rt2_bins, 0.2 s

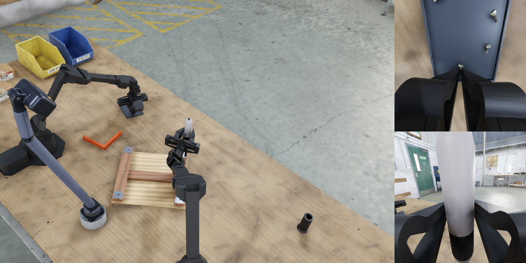R 505 -37 195, 91 42 1, 42 -91 1, 32. L 533 367 15, 0 0 -100, 92 -39 0, 2. Camera -453 -778 1339, 59 43 -69, 66 -74 10

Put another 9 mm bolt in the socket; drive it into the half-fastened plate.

0 128 128 128 128 128 128 172 128 128 128 128 129 128 255
